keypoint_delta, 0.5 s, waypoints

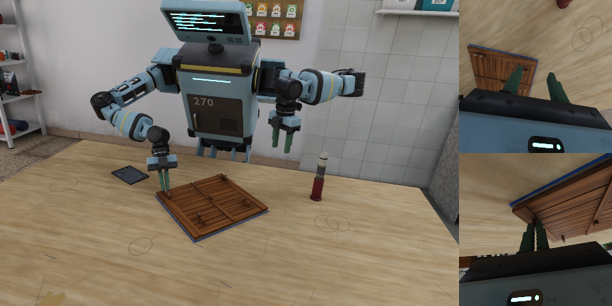R -221 598 979, 20 82 -54, 94 0 35, 6. L 201 402 965, 0 100 -1, 58 0 -82, 50. Base. Camera 646, 2 41 91, 100 -4 0

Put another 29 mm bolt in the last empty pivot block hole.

R500501499486500497514500507 L500500500 B500500500
